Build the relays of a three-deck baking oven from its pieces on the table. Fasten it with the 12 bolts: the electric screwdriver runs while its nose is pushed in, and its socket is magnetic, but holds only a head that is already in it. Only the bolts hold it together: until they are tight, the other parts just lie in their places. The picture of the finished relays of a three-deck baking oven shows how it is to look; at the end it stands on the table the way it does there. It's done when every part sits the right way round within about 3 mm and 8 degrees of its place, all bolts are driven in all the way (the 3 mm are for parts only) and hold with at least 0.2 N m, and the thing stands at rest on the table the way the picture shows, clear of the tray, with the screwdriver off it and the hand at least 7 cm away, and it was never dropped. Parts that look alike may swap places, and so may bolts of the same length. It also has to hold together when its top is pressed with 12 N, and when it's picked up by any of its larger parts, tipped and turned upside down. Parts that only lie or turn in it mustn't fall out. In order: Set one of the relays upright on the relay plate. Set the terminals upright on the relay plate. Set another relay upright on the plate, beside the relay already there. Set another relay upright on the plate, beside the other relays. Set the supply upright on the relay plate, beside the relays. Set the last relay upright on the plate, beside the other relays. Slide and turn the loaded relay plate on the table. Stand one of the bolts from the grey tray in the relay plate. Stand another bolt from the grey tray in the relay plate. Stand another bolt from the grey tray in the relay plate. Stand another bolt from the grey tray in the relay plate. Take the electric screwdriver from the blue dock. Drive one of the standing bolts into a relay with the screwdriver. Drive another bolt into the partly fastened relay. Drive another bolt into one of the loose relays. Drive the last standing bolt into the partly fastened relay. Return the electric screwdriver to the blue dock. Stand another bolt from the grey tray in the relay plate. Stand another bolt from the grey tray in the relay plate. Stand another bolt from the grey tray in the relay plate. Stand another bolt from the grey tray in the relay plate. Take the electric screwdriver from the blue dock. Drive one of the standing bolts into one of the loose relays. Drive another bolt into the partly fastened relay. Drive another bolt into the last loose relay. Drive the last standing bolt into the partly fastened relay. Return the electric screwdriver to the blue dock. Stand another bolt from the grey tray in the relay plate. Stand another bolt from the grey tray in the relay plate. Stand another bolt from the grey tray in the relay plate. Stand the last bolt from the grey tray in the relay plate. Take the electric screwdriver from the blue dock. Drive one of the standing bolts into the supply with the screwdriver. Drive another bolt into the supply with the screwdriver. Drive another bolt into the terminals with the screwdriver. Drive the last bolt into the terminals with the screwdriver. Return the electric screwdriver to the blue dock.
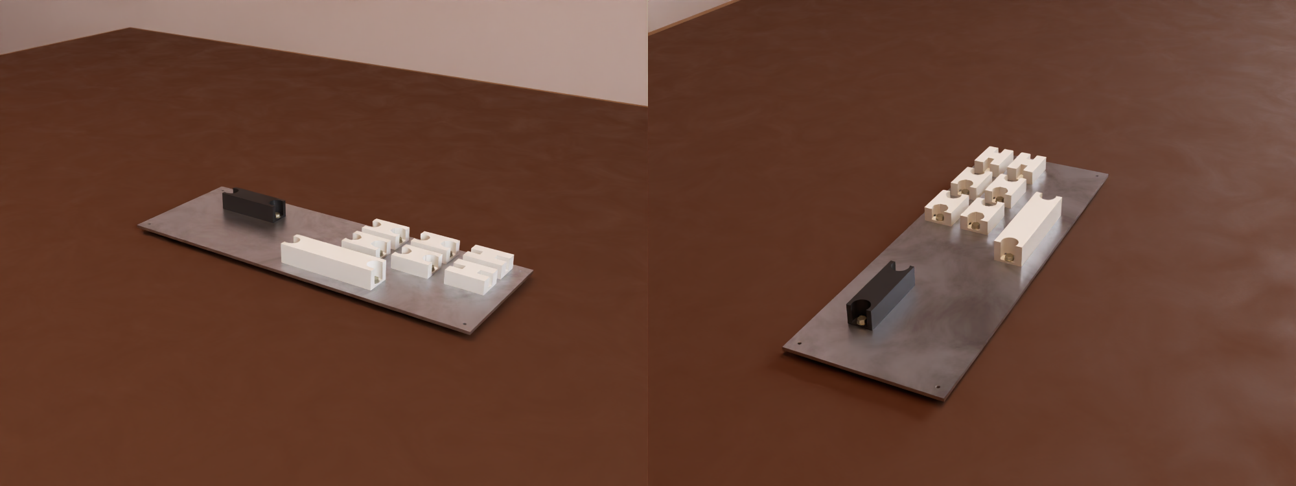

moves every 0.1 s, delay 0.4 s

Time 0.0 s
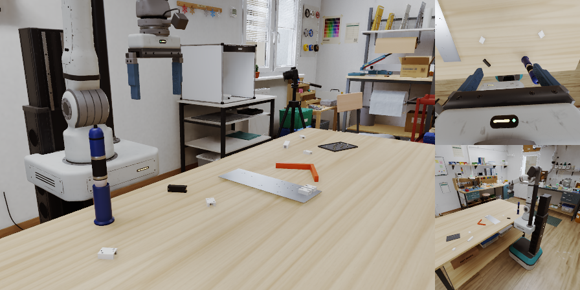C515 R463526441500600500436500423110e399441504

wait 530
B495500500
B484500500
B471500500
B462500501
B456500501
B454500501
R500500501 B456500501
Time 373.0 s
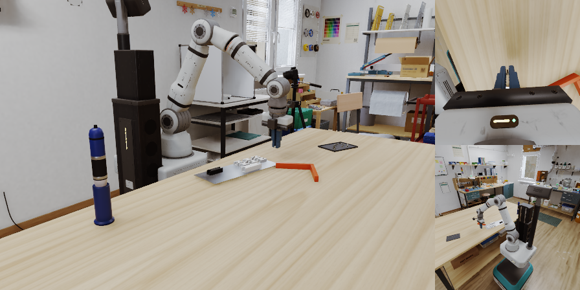C515 R553591569503599511574506433006e485480602

R492505494498502501500
R497505498499501501500
hold
R500501500
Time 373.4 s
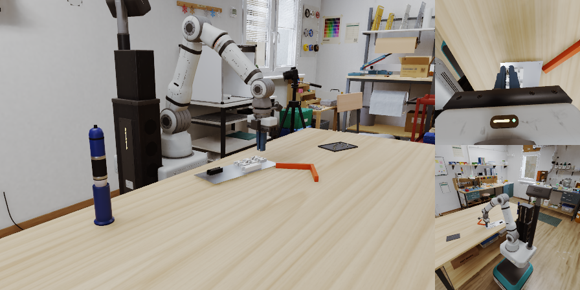C515 R538591560501600502566501425006e477478603

hold
hold
hold
hold
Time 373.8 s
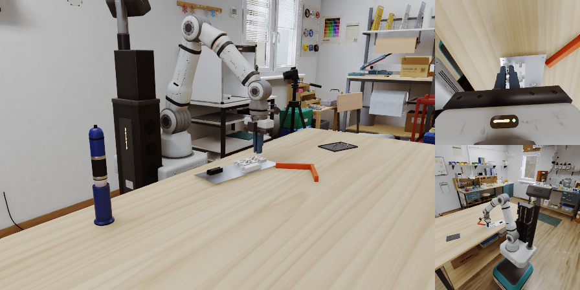C515 R536593558500600500565500424006e477478602

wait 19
R501501500500502500500
R502502501500503500500
R502503501500503500500
R501504501500502500500
R501505500
R501505500500501500500
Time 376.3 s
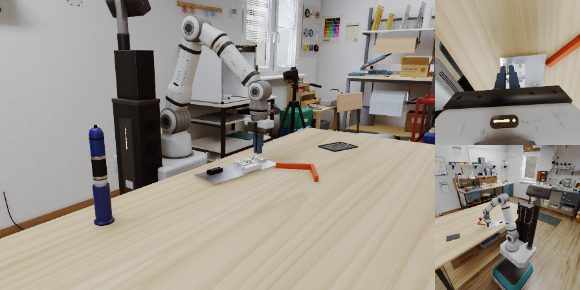C515 R536593558500600500563501423006e477478602

R501504500
R500503500
R500502500
R500501500500500500515
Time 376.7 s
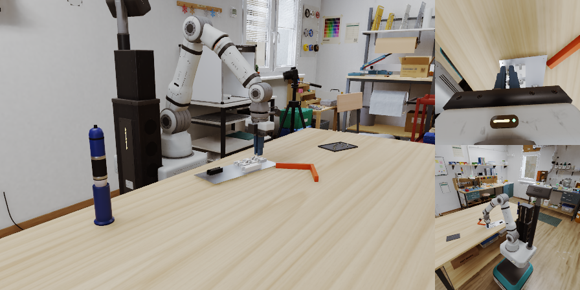C515 R536595559500600500561501421006e478478602

R500500500500500500505
hold
hold
hold
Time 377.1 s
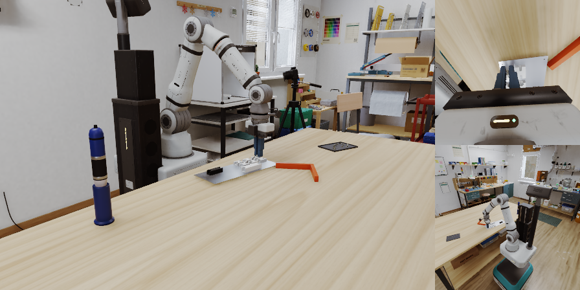C515 R537596558500600500561501421006e479479601

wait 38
R500498500
R500495500
R502492501
R506490503501499499500
R512489507502497499500
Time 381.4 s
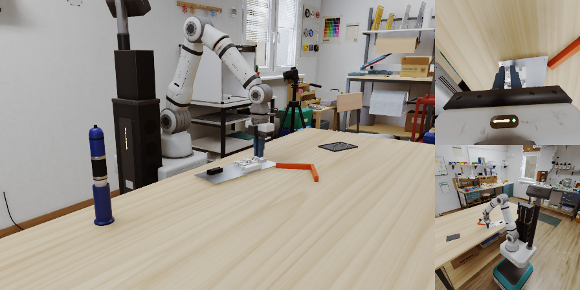C515 R537596558500600500561501421011e479479601

R520490513503495499500
R529493518504493499500
R536496522506491499500
R540497524507490498500
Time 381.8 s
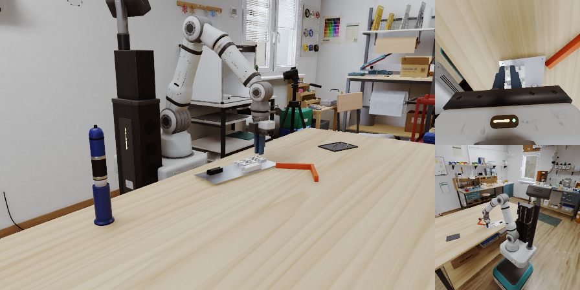C515 R538594559500600501561501421011e478478602

R542499525508490498500
R542500525508490497500
R543501525507489497500
R543500525507489496500
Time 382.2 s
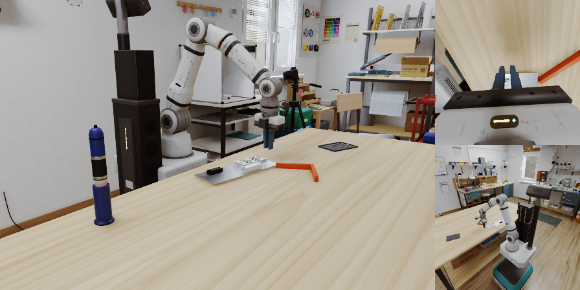C515 R549590566501600507569504427011e483479602

R543500526507490496500
R542500525507490496500
R543500525507490496500
R545501525508490495500
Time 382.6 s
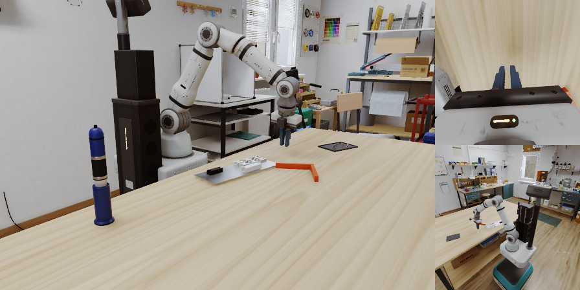C515 R567590576502598517579509439011e493484601

R546502525507490495500
R545502525507491495500
R544502525507491495500
R544501525507491494500
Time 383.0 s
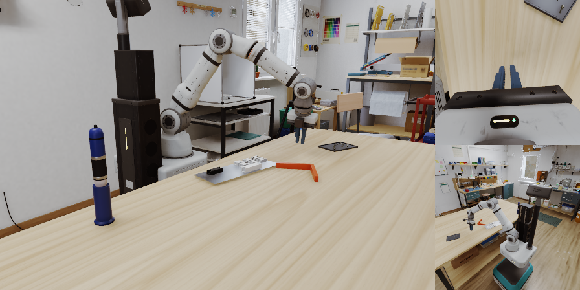C515 R585590586504596527588510453011e505491601

R544500526507490494500
R542501524507491494500
R537504520506493495500
R528508515504495496500
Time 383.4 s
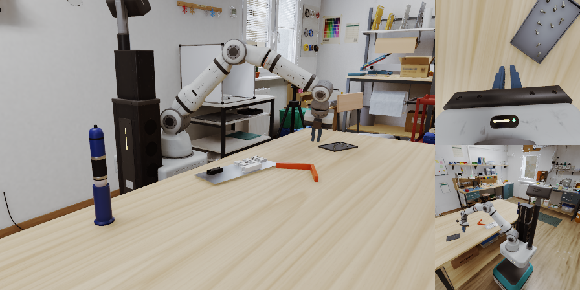C515 R604591597506593538594508467011e518501601

R518510511503496497500
R511511507502498497500
R505509502
R501507500
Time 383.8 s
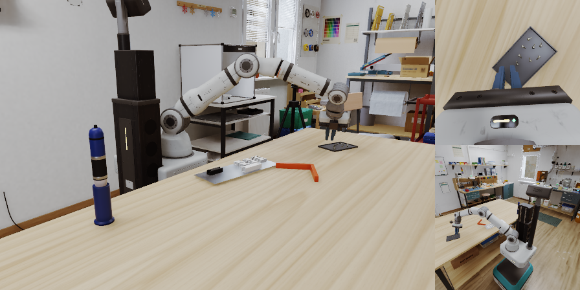C515 R621592607507588547598503480011e530515602

R500503499500500500500
hold
R500500500
hold
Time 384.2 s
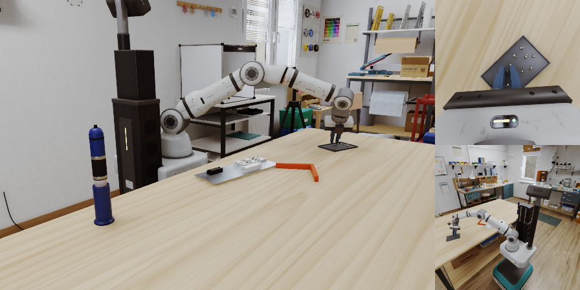C515 R627596610508587549599500483011e534521602

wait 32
R500500500500498500500
R500501500500497500500
R500504500500497500500
R499506499500497500500
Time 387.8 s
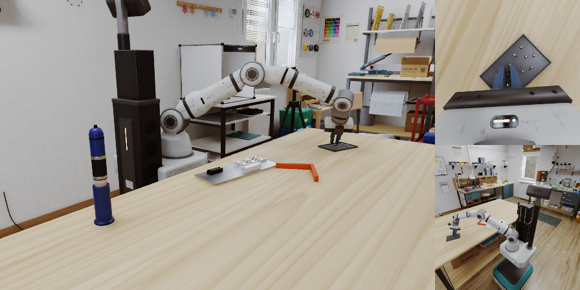C515 R627597610508587549599500483011e535521602

R499506499
R499504500
R499502500
hold
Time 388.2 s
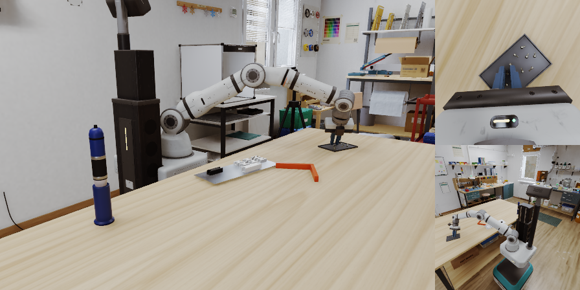C515 R627598610507587550599500487011e535523602

hold
R500500500500500500489
hold
hold
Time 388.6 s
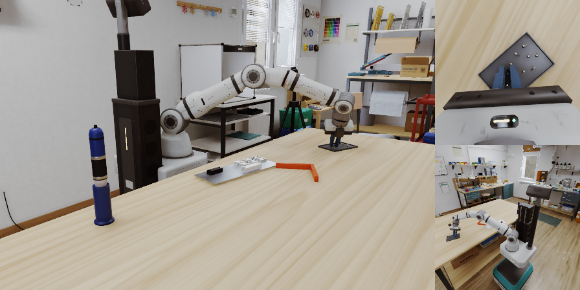C515 R626599610506587550599500488011e536523602

hold
hold
hold
hold
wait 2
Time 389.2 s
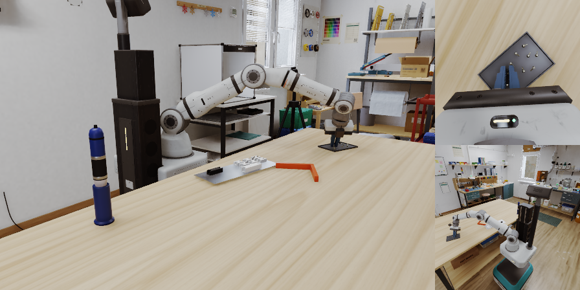C515 R626600609506587550599500488006e536523601

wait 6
R500497501
R500494501
R498489500500501500500
R495486497499502501500
R487485491498503502500
R478486484496504503500
R468491477495507505500
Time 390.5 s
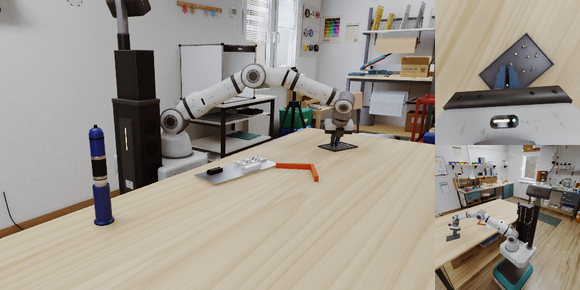C515 R626598610506587550599500488006e536523602

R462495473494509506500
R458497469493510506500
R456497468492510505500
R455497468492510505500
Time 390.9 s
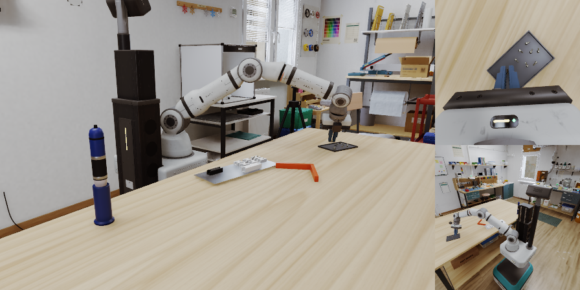C515 R621593606506588547599502484006e531516601

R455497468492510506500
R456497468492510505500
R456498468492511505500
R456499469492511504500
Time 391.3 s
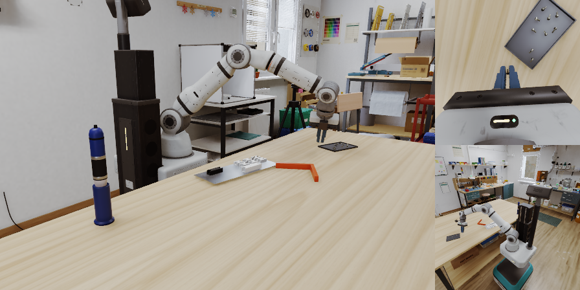C515 R604591594505592538595507470007e519503599

R456500470492511504500
R455499470492511504500
R456499470492511504500
R456498470492511503500
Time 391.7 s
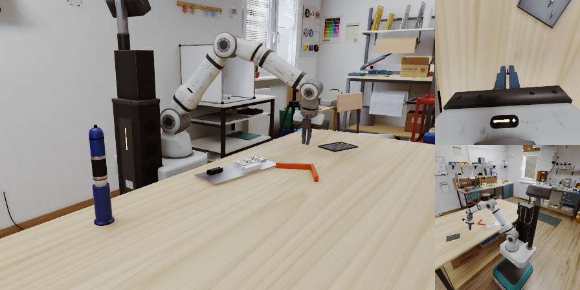C515 R585590581504596527589509454006e506493598

R455498470492511503500
R457499472492511502500
R461502475493510502500
R468504480494508502500
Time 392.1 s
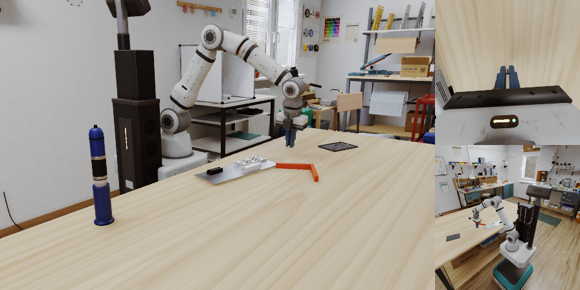C515 R566590569502599516579508440006e494485598

R476506485495506501500
R486507491
R493506495
R498504498
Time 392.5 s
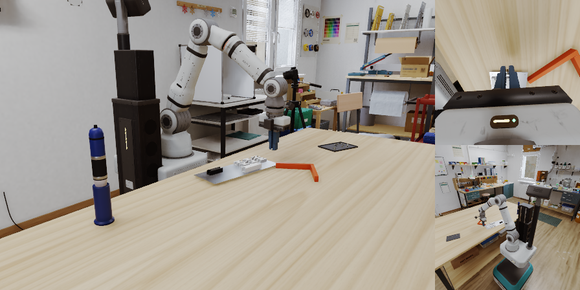C515 R548590557501600505569503428006e484481599

hold
hold
R501500500
hold
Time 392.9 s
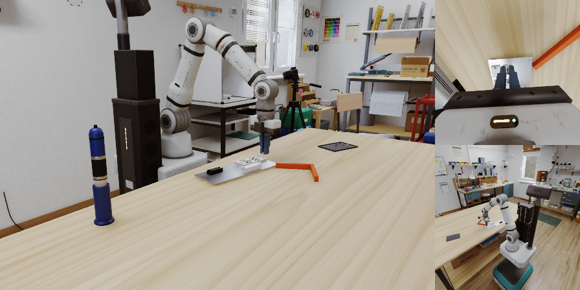C515 R541593553500600501565500424006e481480599

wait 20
R499501500
R499503500
R499505500500501500500
R499505500
R499505500
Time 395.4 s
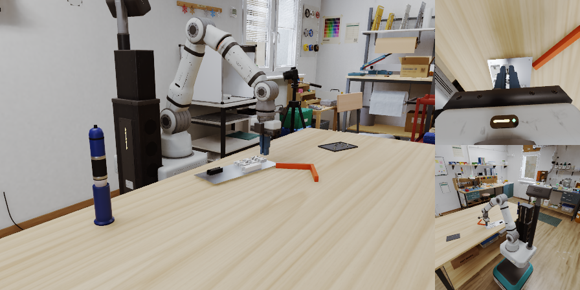C515 R541593553500600501565500424006e481480598

R500504500
R500503500
R500502500
R500501500500500500514
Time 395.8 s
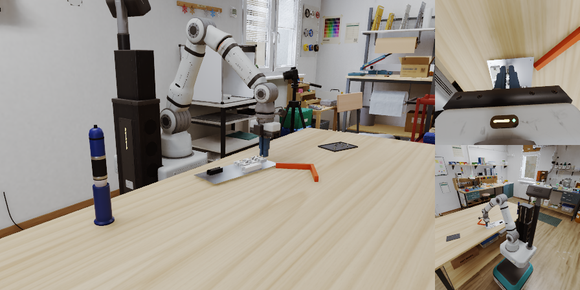C515 R541595553500600501564500423006e482480598

R500500501500500500505
hold
hold
hold
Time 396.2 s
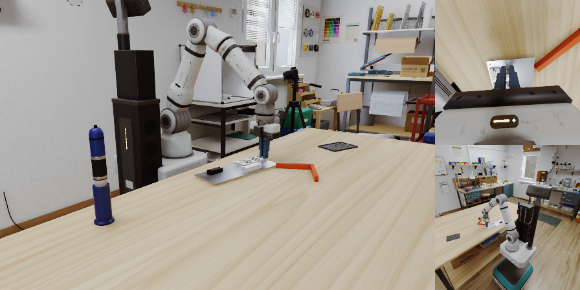C515 R541596553500600500564500423006e482481597

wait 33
R500497500
R500494500
R503491502499498500500
R507489505499496500500
R515488510498493499500
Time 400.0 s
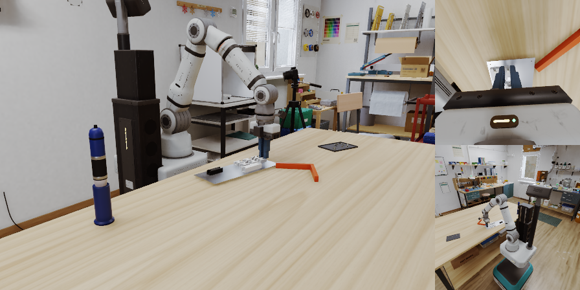C515 R541596553500600500564500423011e482480598

R523490515496489498500
R531494521495485497500
R537498526494482497500
R542500528493480497500
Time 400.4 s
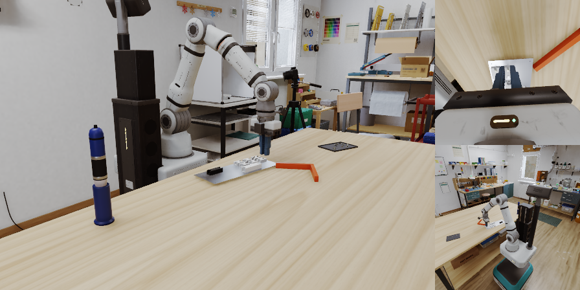C515 R542593554500600500566499425011e481480599

R544501528493479498500
R543501527493479498500
R542501527493480498500
R542501528492480498500
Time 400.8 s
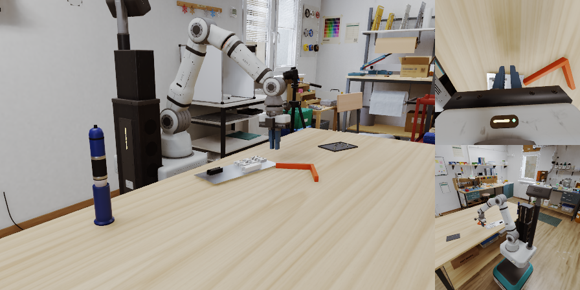C515 R554590562504600493580492440011e484480603

R543502528491480499500
R544501529491480500500
R545500530491481500500
R543500530491481500500
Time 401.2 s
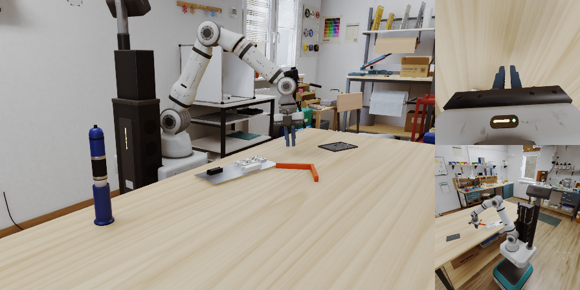C515 R572590573510598485594485468011e492482608

R541500530491481501500
R541499529490481501500
R543499528490481501500
R544499528490481502500
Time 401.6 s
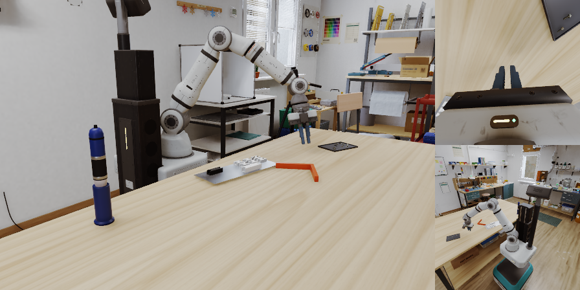C515 R591591585516596476599483498011e503487613

R544500527490481503500
R539504525490483502500
R533508522491486502500
R524510516493489501500
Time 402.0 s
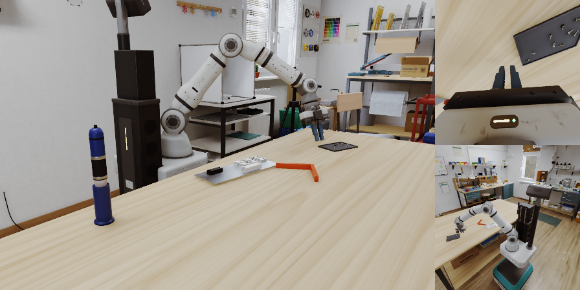C515 R609591597522592467595487527011e513494620

R516510511496493501500
R508508506498496500500
R503507502
R501505500
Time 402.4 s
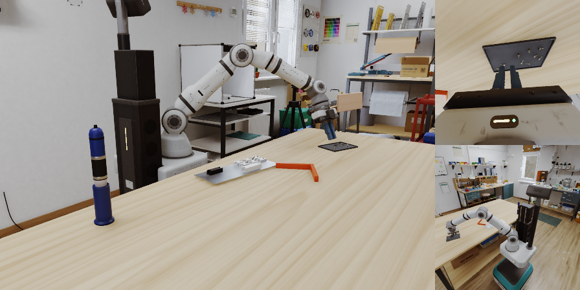C515 R625592608526588461586497551011e524504626

hold
hold
hold
hold
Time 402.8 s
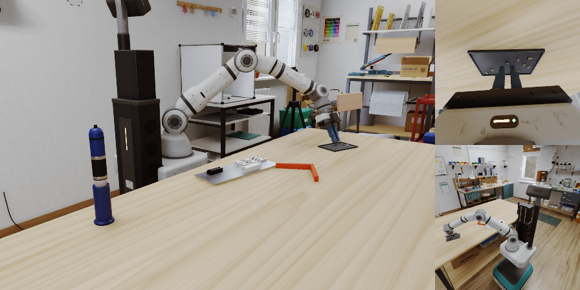C515 R630596611528587459582500557011e528509628

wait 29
R500501500
R501502499
R501505499
R500506499500499500500
R499506500
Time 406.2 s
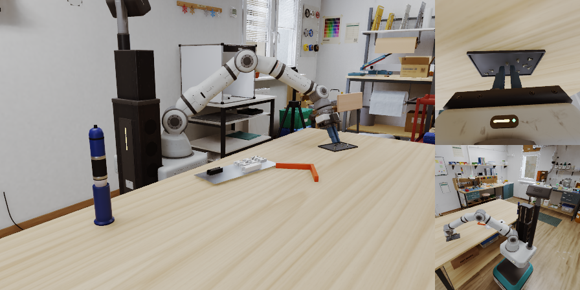C515 R630597611528587459582500557011e528509628

R500504500
R500502500
hold
R500500500500500500489
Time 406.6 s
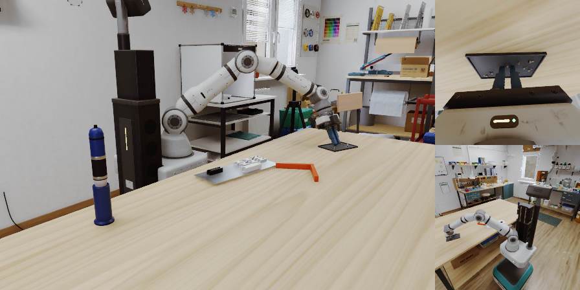C515 R630599611529587459582500557011e529510628

hold
hold
hold
hold
hold
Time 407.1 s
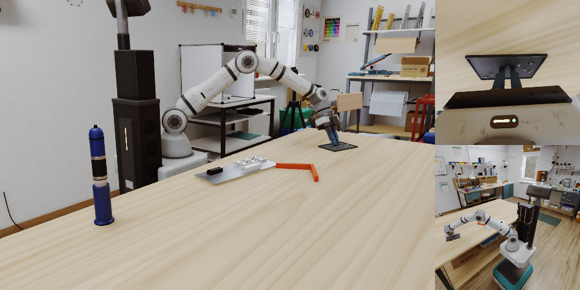C515 R630599611529587459582500558011e529510628

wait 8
R500499500
R500496500
R500491499
R497487498501502500500
R492485495502504500500
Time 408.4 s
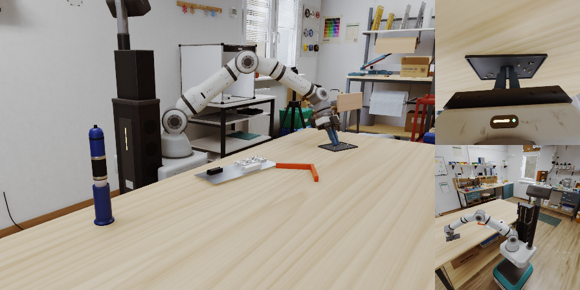C515 R630599611529587459582500558006e529510628

R483486490504507499500
R474489484507510498500
R466494477509514497500
R461497472510517497500
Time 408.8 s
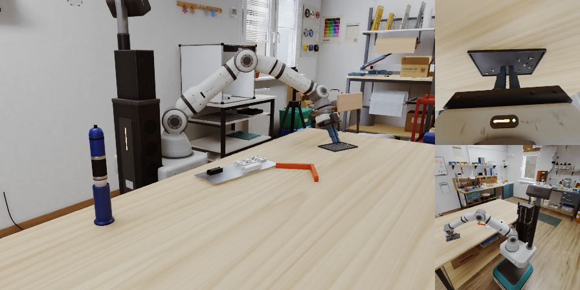C515 R629596610528587459583499556006e528509628

R457497470511518498500
R455496470511519498500
R455498470510519499500
R456500470510519499500
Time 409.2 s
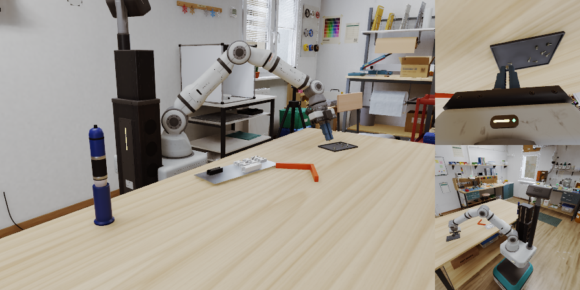C515 R618592603525590464591491541006e520500624

R457499470510519499500
R456498470509519500500
R455497470509520501500
R454497469508520501500
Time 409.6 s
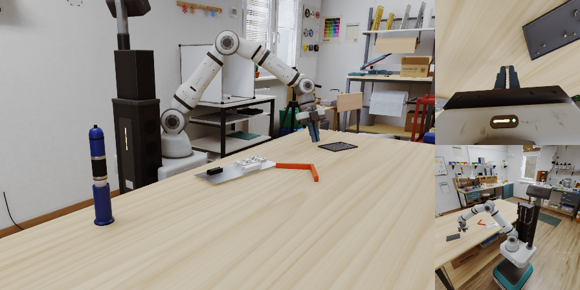C515 R599591590519594472598484514006e508491617

R454498469508520501500
R454500469508520501500
R455499468508520502500
R456497468507520502500
